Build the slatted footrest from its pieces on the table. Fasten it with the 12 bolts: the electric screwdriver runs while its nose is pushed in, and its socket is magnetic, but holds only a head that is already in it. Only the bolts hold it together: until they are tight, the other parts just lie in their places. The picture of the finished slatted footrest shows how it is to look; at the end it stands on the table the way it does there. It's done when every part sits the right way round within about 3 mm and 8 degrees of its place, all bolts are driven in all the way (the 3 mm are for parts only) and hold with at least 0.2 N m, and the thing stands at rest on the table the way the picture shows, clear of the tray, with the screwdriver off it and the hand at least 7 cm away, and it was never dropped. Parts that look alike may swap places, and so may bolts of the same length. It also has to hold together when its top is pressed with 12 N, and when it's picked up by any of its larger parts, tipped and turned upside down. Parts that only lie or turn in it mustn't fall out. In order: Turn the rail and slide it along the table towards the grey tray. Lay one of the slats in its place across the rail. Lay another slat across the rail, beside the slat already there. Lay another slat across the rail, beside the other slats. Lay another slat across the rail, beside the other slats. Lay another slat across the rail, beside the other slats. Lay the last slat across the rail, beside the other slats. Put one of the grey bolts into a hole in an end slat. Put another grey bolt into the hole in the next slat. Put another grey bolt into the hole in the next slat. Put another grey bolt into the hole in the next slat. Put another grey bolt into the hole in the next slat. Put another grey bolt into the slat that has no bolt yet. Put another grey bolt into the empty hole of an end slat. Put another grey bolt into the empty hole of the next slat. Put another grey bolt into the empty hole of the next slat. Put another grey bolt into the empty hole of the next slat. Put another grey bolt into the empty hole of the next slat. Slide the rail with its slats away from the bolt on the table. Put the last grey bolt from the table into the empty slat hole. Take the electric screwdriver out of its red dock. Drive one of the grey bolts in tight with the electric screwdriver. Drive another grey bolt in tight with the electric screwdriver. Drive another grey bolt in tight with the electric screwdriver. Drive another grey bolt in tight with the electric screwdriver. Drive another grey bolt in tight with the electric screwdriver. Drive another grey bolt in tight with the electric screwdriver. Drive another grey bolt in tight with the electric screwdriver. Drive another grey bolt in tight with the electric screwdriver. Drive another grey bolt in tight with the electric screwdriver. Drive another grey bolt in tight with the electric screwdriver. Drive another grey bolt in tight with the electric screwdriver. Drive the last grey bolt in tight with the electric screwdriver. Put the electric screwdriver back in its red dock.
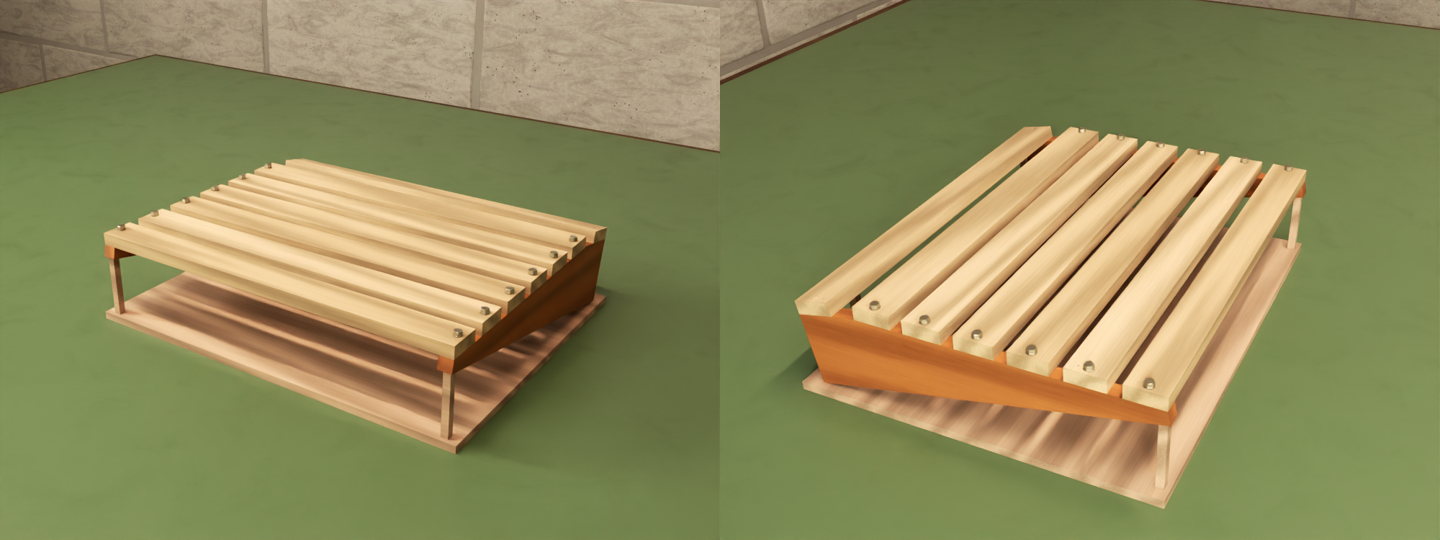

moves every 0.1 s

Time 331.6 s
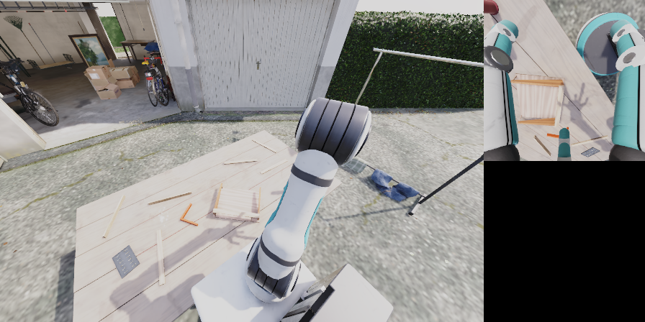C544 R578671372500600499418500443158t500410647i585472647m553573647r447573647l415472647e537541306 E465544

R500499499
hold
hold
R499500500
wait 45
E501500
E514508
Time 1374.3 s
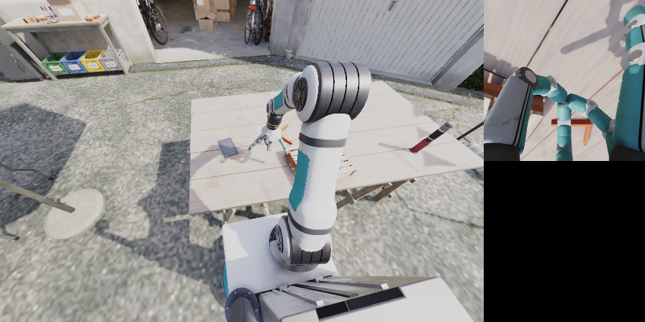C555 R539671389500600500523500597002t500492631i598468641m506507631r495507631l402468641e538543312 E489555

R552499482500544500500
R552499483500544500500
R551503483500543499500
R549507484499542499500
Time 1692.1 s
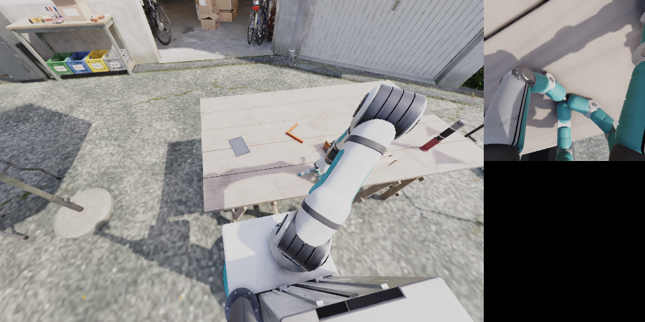C555 R612705363500600500533500405007t500489630i610464631m507509630r492510630l389464631e577558318 E489555

Ri494502505r502498499
Rt500500501i494502505m499500500r501500500l506502505
Rt500499501l506502505
hold
R499498498i494502505
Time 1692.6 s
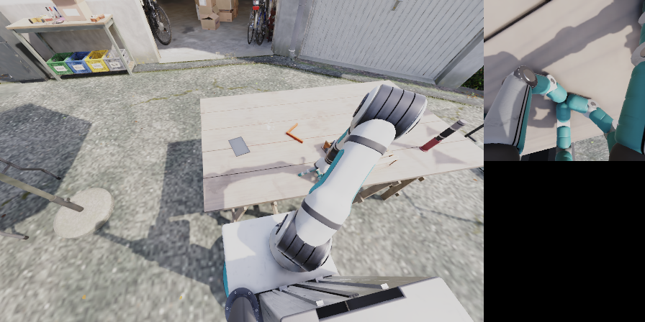C555 R612705364500600500533500405005t500490630i610465632m507508630r492508630l390465632e577558318 E489555

R499494498
R500490498i494502505m499500500l506502504
R500501499500500500500t500501500i494502505l504501503
Ri495501503l504501503
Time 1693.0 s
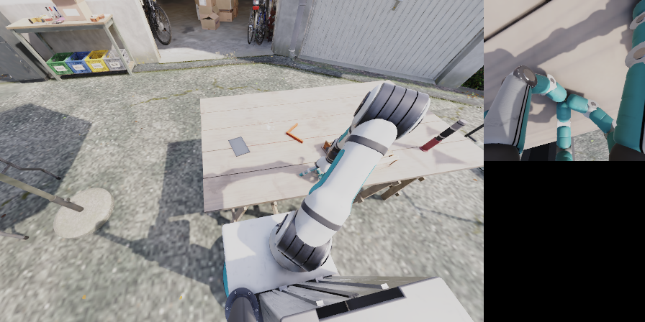C555 R612704363500600500533500405006t500490631i604467637m507509631r492509631l397467637e577557317 E489555

Ri497501502m499499500r501499500l504501503
Ri498500501r502499500l504501502
Ri496501502l503500502
Rm498499500l503501502
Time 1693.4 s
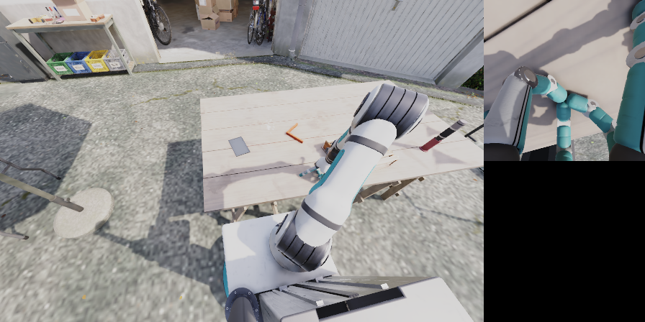C555 R612704363500600501533501405005t500491630i603467637m507508631r493508631l396467637e577557317 E489555

R499500499t500501500l504501503
R499495498
R499491497i497501502m498499499r502499499
hold
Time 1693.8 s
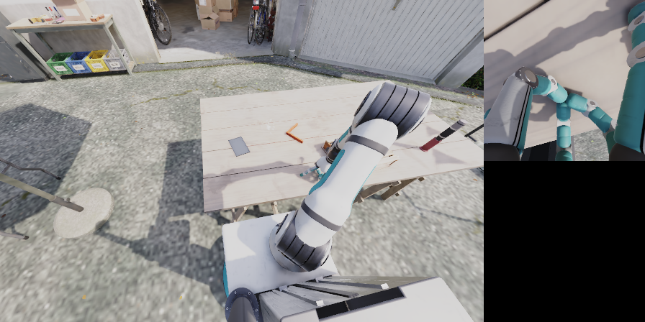C555 R611702363500600500533500405004t500491631i600468638m507508631r493508632l399468639e576556316 E489555

R500496499i499500501
hold
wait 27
R498499500
R494498502500497500500
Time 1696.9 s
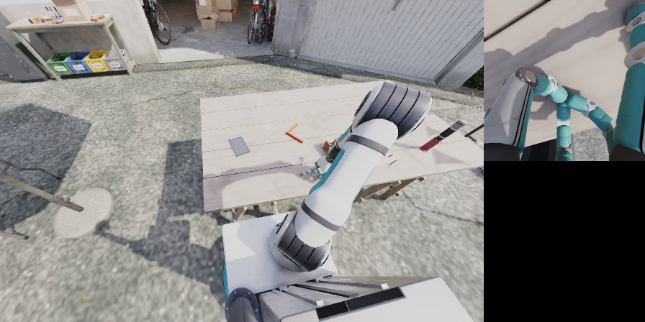C555 R611702363500600500533500405004t500491631i600468639m507507631r493508632l400468639e576556316 E489555

R487497506500494500500
R478496510500490500500
R469495514501487500500
R461495518501483500500
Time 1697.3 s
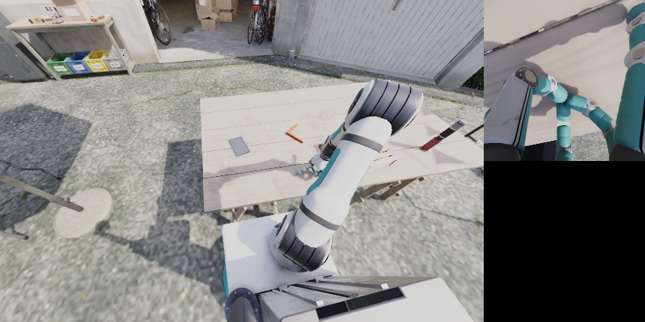C555 R603700367500600500545500411004t500491631i600468639m507507631r493508632l400468639e571555317 E489555

R455495521500481500500
R453495522500480500500
R454494522500480500500
R454493521500480501500
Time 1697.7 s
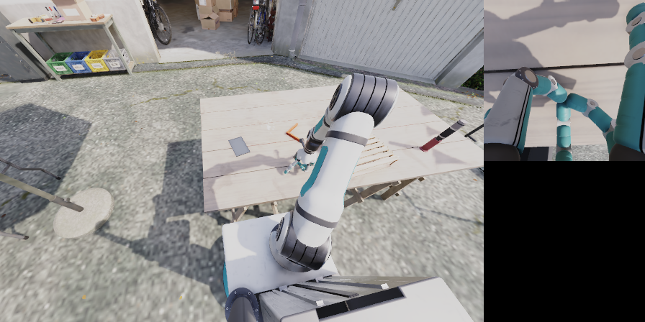C555 R584699377501600500569499427004t500491631i600468639m507507631r493508632l400468639e561553321 E489555

R453493521500480501500
R453494521501480501500
R454494521501480501500
R454494522500480501500
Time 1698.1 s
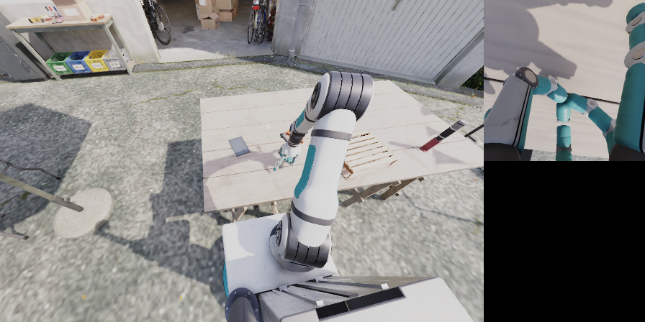C555 R564696386500600500587500451004t500491631i600468639m507507631r493508632l400468639e551553324 E489555

R454495522500480500500
R454495522500480500500t500501499
R454494521500480501500
R454494522500480501500
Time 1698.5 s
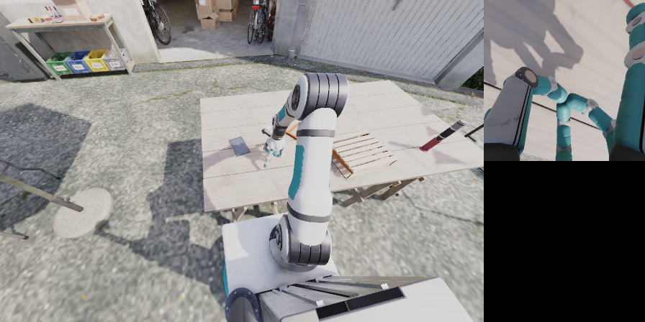C555 R544694396500600499598500479004t500492630i600468639m507507631r493508632l400468639e541556328 E489555

R454495522500480501500t500501500
R455494523501480501500
R455493522501480501500
R455493522500481500500
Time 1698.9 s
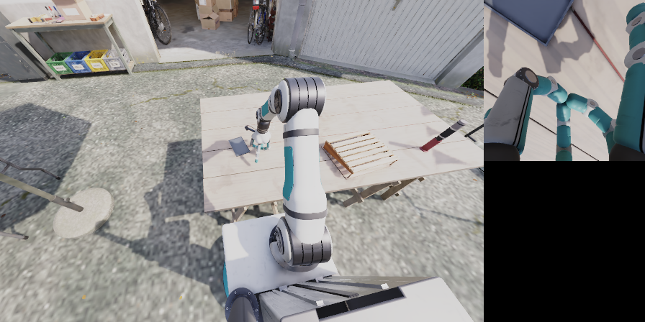C555 R525692406500600500600500509003t500492631i600468639m507507631r493508632l400468639e532560331 E489555

R457494521500481500500r503498499
R463494518500483501500
R470495514500486501500
R479497510501491501500m497499499
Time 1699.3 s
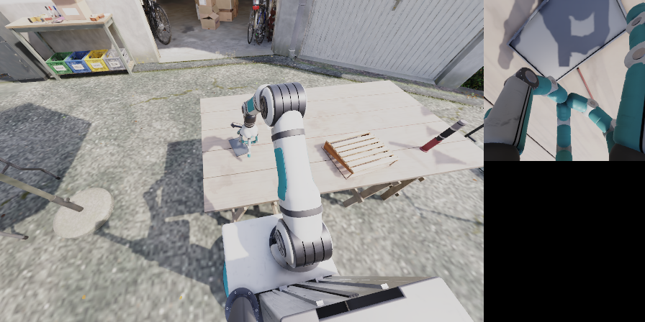C555 R510690414500600499595500531003t500492631i600468639m507507632r493508632l400468639e525565335 E489555

R487498508501494501500
R494499503
Rr502499498
hold
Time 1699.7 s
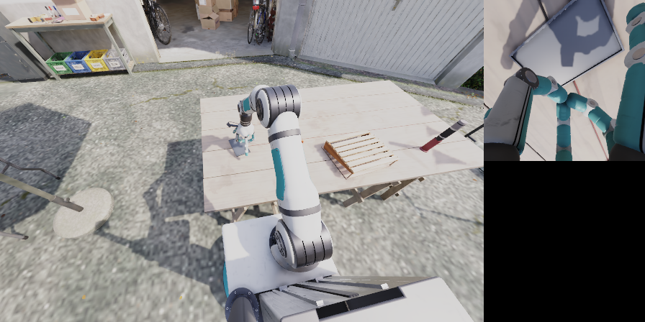C555 R505690417500600499592501538003t500492631i600468639m507507632r493507632l400468639e523567336 E489555

hold
hold
hold
Rr503499498
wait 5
R500499501499500502500
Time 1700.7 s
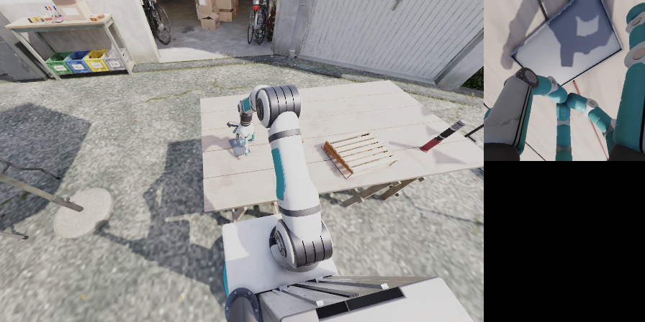C555 R505690417499600500592501538003t500492631i600468639m507507632r493508632l400468639e523567336 E489555

R499499503497500506500
R498500506495500512500
R497501508492500518500
R496503510492500520500
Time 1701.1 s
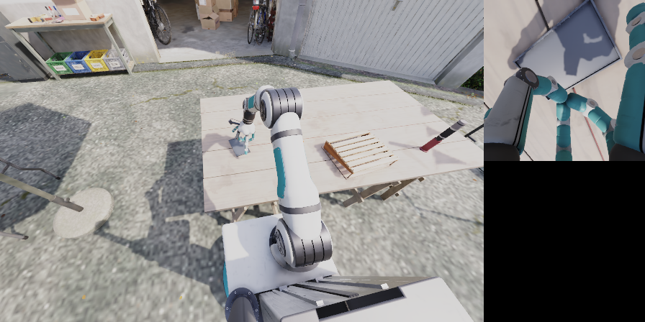C555 R503690419484598492591518537003t500492631i600468639m507507632r493508632l400468639e527572340 E489555

R496506508493501518500
R497509505495501513500
R500511502
R500513500
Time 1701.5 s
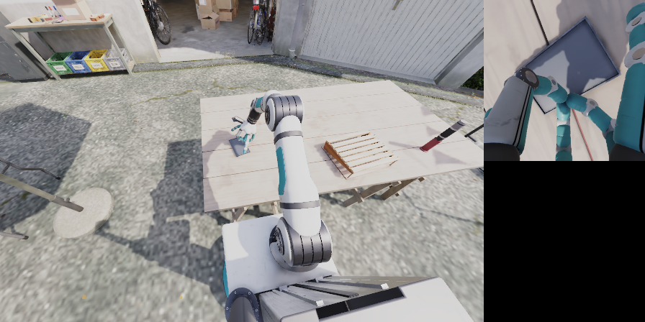C555 R501694421466593485586537535003t500492631i600468639m507507632r493508632l400468639e531580344 E489555

R501513499500500501500
R501513499
R501512500
R500510500m497499498
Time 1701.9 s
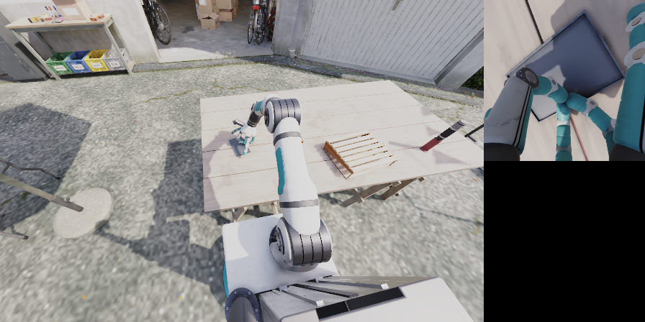C555 R501699421465592485586538535003t500492631i600468639m507507632r493508632l400468639e531584346 E489555

R500507499
R500503499
hold
hold
